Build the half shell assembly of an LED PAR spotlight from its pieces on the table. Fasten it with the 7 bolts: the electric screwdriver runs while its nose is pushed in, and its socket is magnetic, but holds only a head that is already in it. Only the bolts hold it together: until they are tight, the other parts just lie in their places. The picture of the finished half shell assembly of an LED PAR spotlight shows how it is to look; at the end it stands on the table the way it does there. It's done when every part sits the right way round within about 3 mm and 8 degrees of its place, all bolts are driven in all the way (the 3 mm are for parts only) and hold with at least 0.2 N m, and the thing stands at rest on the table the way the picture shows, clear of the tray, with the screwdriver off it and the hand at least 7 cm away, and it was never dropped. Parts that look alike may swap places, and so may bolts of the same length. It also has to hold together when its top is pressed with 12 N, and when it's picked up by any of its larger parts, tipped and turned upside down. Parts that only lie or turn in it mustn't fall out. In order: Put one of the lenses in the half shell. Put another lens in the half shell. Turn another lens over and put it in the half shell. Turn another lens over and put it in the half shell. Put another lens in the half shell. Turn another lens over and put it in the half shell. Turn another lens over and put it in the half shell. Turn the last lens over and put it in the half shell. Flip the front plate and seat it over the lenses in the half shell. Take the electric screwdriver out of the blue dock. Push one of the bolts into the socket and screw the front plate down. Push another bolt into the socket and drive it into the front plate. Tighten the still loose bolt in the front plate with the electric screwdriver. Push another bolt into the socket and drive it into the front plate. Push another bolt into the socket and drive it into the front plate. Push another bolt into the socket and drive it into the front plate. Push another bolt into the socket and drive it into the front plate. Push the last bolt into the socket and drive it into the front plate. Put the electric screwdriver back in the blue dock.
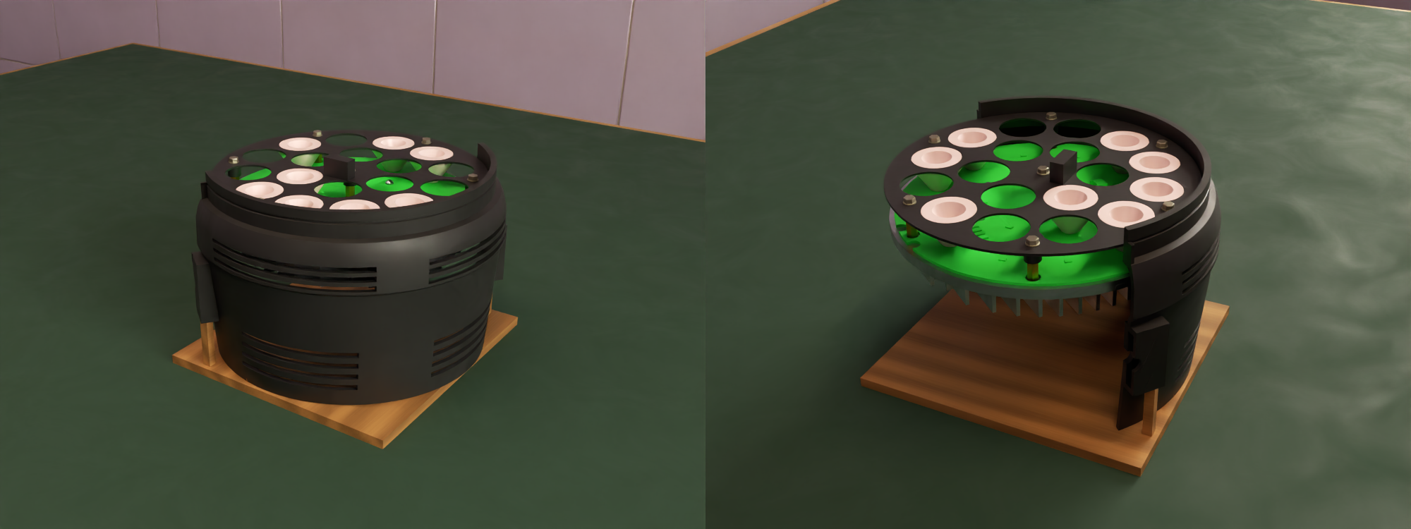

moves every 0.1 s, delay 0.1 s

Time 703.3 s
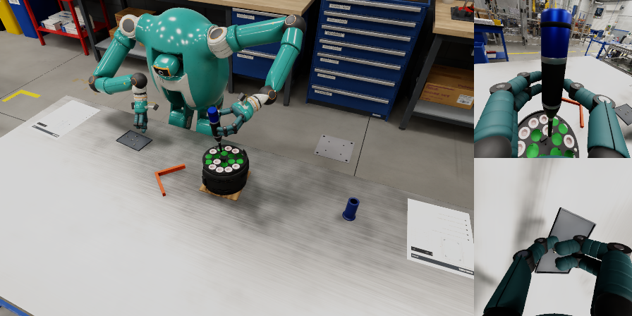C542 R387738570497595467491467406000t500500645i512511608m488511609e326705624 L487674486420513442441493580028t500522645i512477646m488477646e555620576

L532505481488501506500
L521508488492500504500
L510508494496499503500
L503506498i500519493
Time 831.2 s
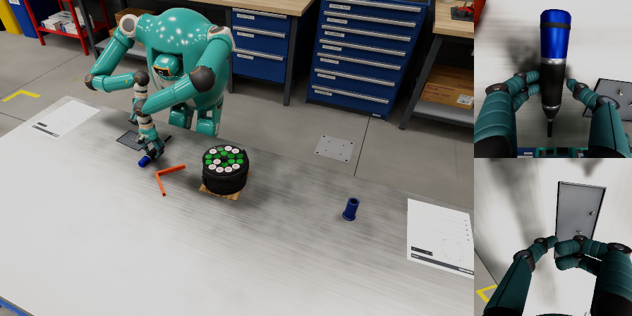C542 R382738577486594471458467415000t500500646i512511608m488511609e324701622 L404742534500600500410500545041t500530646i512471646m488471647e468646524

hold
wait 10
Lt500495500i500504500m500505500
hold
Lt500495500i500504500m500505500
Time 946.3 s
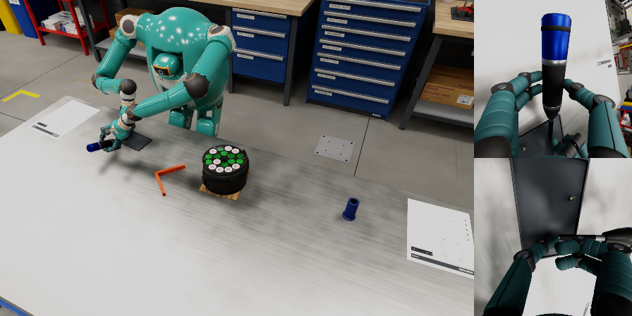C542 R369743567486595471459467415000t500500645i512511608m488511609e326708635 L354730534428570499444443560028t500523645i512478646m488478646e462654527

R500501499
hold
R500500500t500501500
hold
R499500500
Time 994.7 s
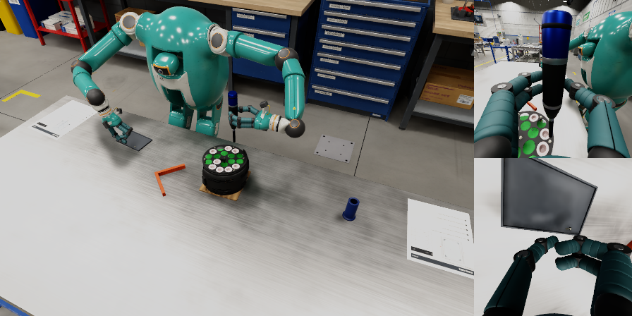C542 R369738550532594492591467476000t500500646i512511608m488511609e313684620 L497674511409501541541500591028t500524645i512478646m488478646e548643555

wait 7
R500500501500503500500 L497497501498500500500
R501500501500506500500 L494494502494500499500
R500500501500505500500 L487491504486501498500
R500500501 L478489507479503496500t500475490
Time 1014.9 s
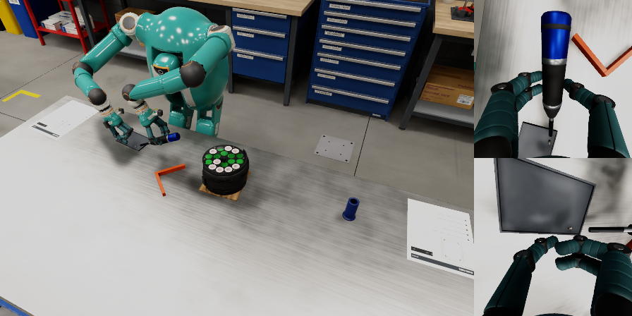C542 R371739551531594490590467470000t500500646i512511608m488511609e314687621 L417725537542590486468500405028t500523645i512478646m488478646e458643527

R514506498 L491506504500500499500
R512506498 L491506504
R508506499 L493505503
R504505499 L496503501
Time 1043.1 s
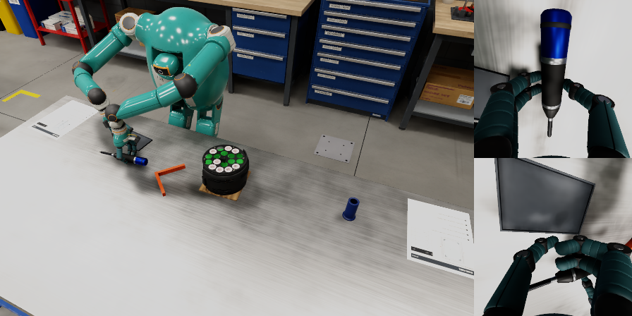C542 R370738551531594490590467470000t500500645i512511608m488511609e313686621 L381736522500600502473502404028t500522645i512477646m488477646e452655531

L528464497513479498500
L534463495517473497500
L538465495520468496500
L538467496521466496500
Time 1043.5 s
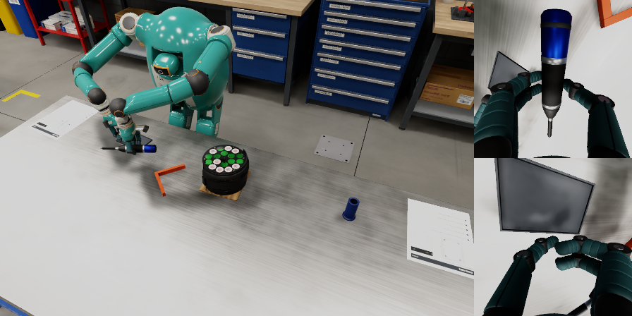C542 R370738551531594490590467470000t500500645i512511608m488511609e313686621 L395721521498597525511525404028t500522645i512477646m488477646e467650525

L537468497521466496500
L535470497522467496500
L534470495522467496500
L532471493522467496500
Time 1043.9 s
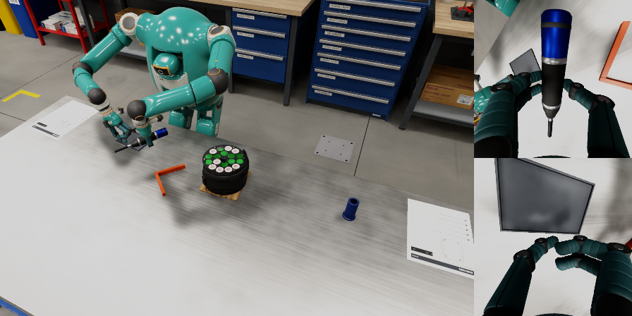C542 R370738551531594490590467470000t500500645i512511608m488511609e313687621 L410708520484585550555549433028t500523645i512477646m488477646e486648524

L531471492522467496500
L530473490523467497500
L529472488523467498500
L529473485523468498500
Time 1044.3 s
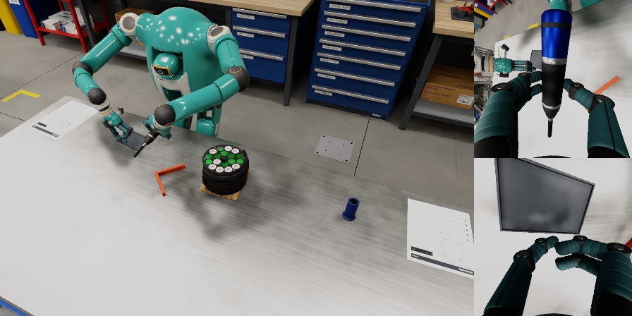C542 R370738551531594490590467470000t500500645i512511608m488511609e313687621 L422696516459567561579560487028t500523645i512477646m488477646e505647526

L529474483523469499500m500520493
L530475480524469500500
L532476477525469501500
L535477474525469502500i500520492
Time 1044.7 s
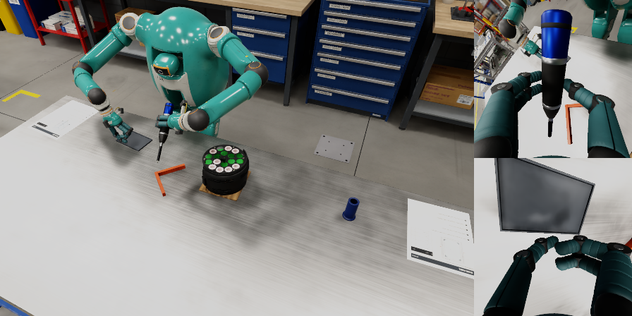C542 R370738551531594490590467470000t500500645i512511608m488511609e313687621 L433686509434549557574556537028t500523645i512477646m488477646e518646531

L537479472525470503500
L539480471524471505500
L542483471523472506500
L545485471522473507500
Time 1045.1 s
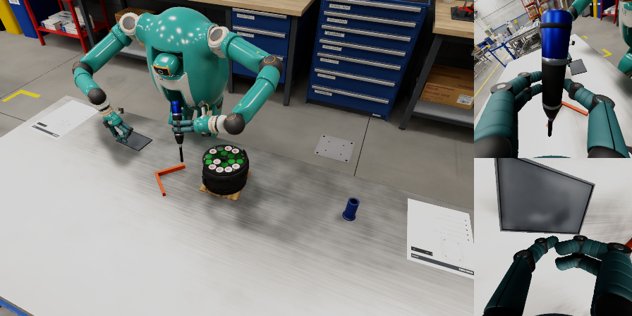C542 R370738551531594490590467470000t500500645i512511608m488511609e313687621 L451676495409524532539534586028t500523645i512477646m488477646e535643542

L546489472521474509500
L546494474519476510500
L545499476517479509500
L537504481513483508500
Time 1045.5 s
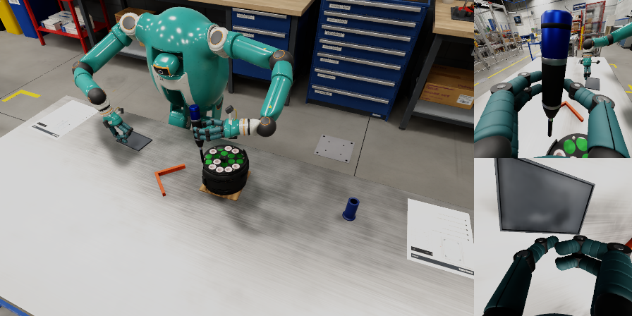C542 R370738551531594490590467470000t500500645i512511608m488511609e313687621 L469673484400508505506512599028t500523645i512477646m488477646e542642549

L526508487509488506500e505501505
L514510493505493504500
L505507497
L501505500
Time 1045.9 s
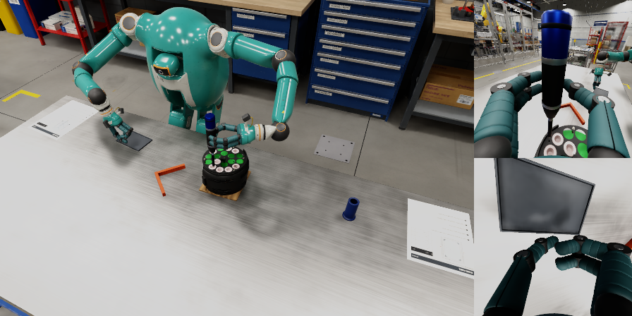C542 R370738551531594490590467470000t500500645i512511608m488511609e313687621 L479676479401500490490500599028t500523645i512477646m488477646e545643551

hold
hold
hold
hold
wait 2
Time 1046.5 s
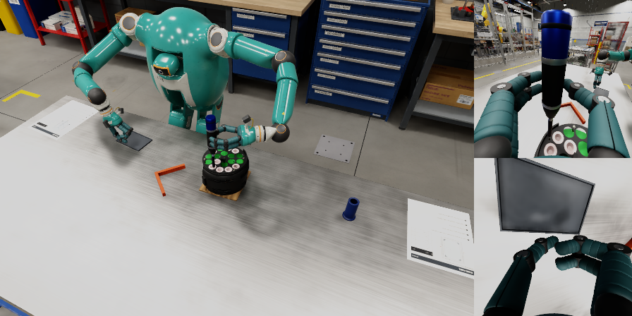C542 R370738551531594490590467470000t500500645i512511608m488511609e313687621 L479677479400500490490500600028t500523645i512477646m488477646e545644551

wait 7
L500501500
L499505500
L499507501
hold
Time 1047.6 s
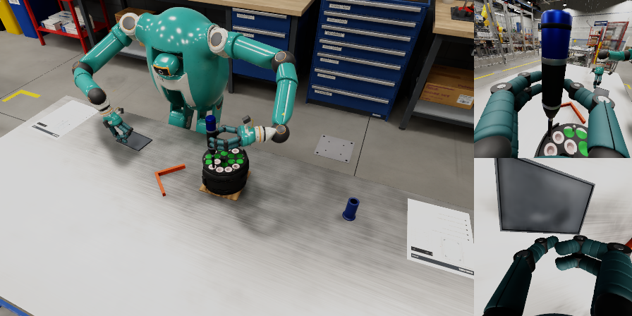C542 R370738551531594490590467470000t500500645i512511608m488511609e313687621 L479678479400500490490500600028t500523645i512477646m488477646e545644551

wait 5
L500499500
hold
hold
hold
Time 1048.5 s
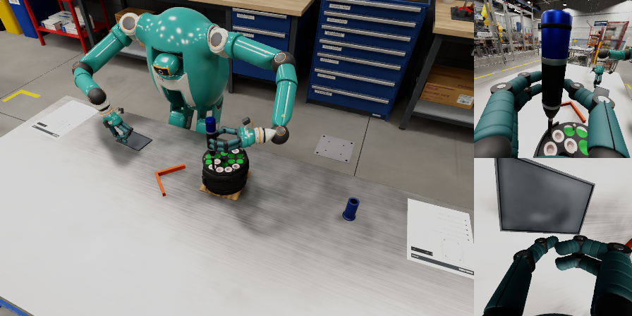C542 R370738551531594490590467470000t500500645i512511608m488511609e313687621 L479679479400500490490500600028t500523645i512477646m488477646e545645551

L500499500
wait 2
L500500500
hold
L501501500
L501501500
L500501501
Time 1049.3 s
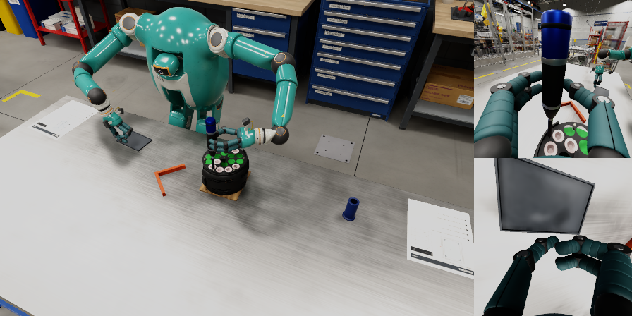C542 R370738551531594490590467470000t500500645i512511608m488511609e313687621 L479680479400500490490500600028t500523645i512477646m488477646e545645551

L500501501
L500501500
hold
L500500500
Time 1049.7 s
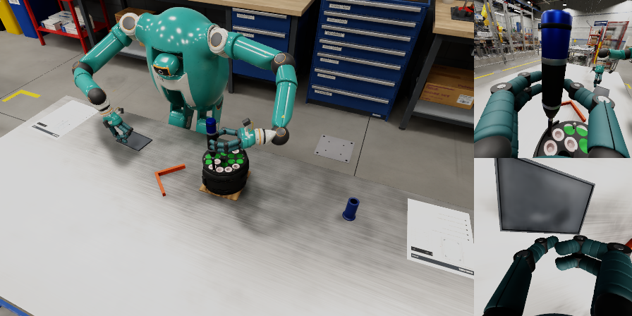C542 R370738551531594490590467470000t500500645i512511608m488511609e313687621 L479680479400500490490500600028t500523645i512477646m488477646e545646551

L500501500
hold
L500501500
hold
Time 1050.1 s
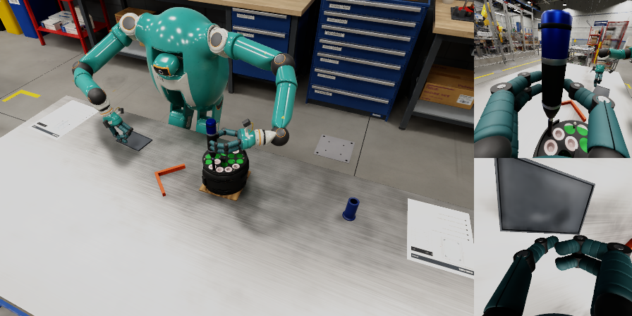C542 R370738551531594490590467470000t500500645i512511608m488511609e313687621 L479681479400500490490500600028t500523645i512477646m488477646e544646550

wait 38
Li500521492
hold
hold
hold
hold
hold
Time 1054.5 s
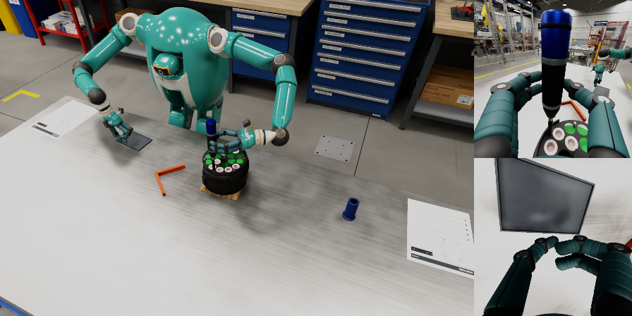C542 R370738551531594490590467470000t500500645i512511608m488511609e313687621 L479681479400500490490500600028t500523645i512477646m488477646e544646550

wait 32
Lt500476490
hold
hold
hold
hold
hold
hold
hold
hold
L500500500
L500502500
L500503500
L500504501
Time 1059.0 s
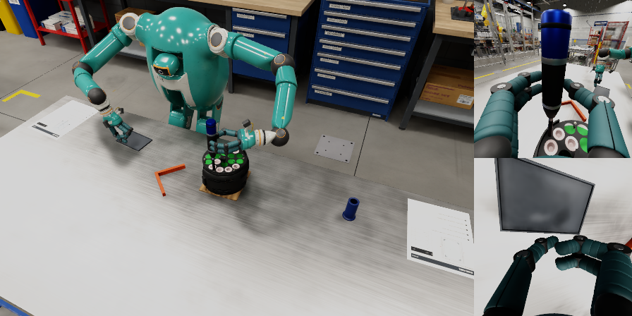C542 R370738551531594490590467470000t500500645i512511608m488511609e313687621 L479681479400500490490501600028t500523645i512477646m488477646e544647550

L500504500
L500504500
hold
hold
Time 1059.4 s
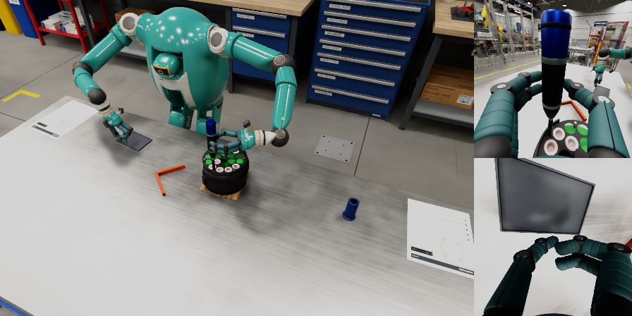C542 R370738551531594490590467470000t500500645i512511608m488511609e313687621 L479682479400500490490501600028t500523645i512477646m488477646e544647550

L500504500
hold
hold
L501504500
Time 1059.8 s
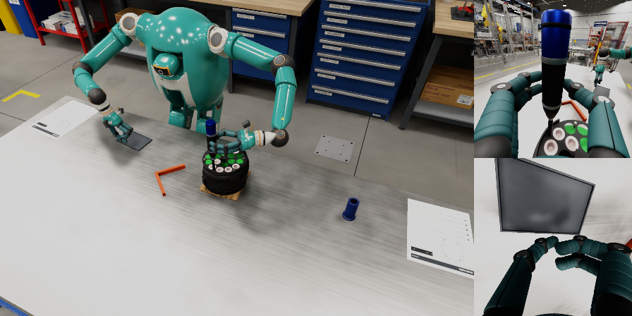C542 R370738551531594490590467470000t500500645i512511608m488511609e313687621 L479682479400500490490501600028t500523645i512477646m488477646e544647550

hold
hold
L500504500
hold
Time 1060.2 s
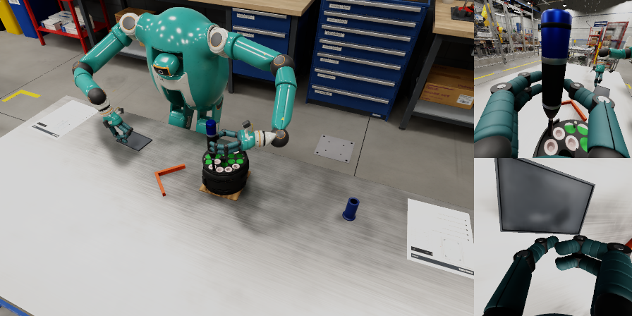C542 R370738551531594490590467470000t500500645i512511608m488511609e313687621 L479682479400500490490501600028t500523645i512477646m488477646e544647550

hold
L501504500
hold
L500505500
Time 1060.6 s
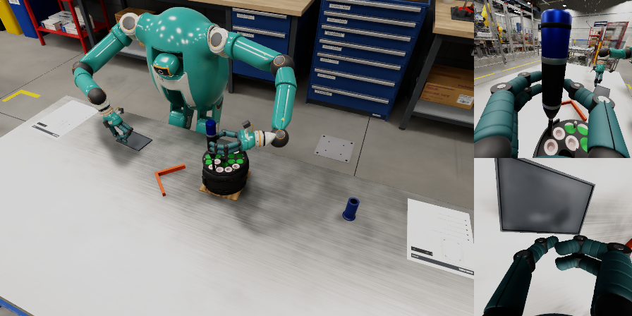C542 R370738551531594490590467470000t500500645i512511608m488511609e313687621 L479682479400500490490501600028t500523645i512477646m488477646e544647550

hold
L501504500
hold
L501504500
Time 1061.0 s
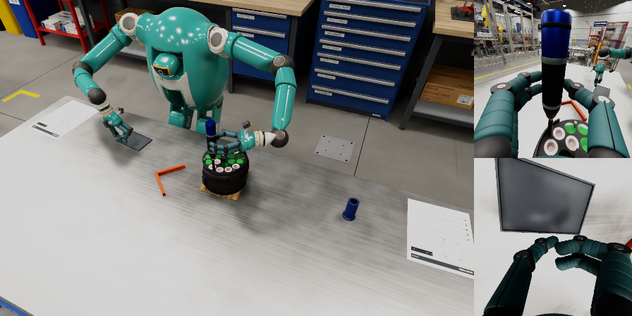C542 R370738551531594490590467470000t500500645i512511608m488511609e313687621 L479683479400500490490501600028t500523645i512477646m488477646e544648550

hold
hold
hold
L501505500
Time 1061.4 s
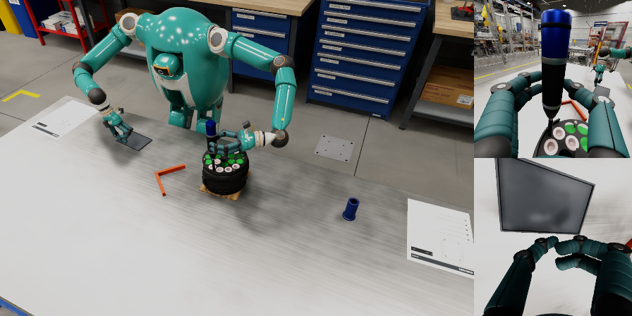C542 R370738551531594490590467470000t500500645i512511608m488511609e313687621 L479683479400500490490501600028t500523645i512477646m488477646e544648550

hold
hold
hold
hold
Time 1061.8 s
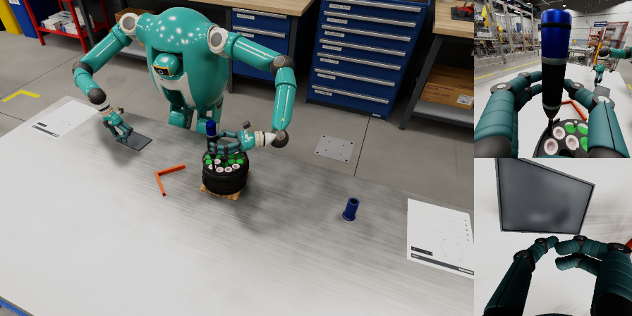C542 R370738551531594490590467470000t500500645i512511608m488511609e313687621 L479683479400500490490501600028t500523645i512477646m488477646e544648550

hold
hold
L500505500
Lm500519494
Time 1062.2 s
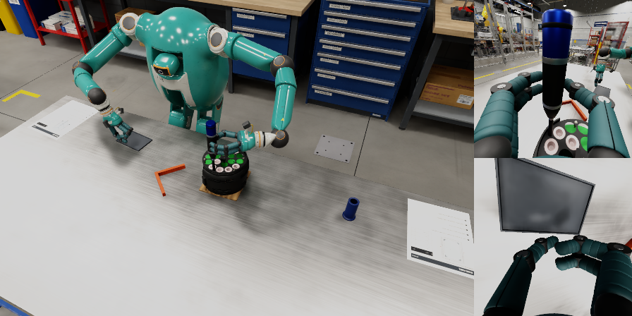C542 R370738551531594490590467470000t500500645i512511608m488511609e313687621 L479683478401500490490501599028t500525646i512480644m488480645e544648550

Lt500473488i500517494m500516495
L501504502t500472488m500516495
Li500519493m500518494
Lt500474489
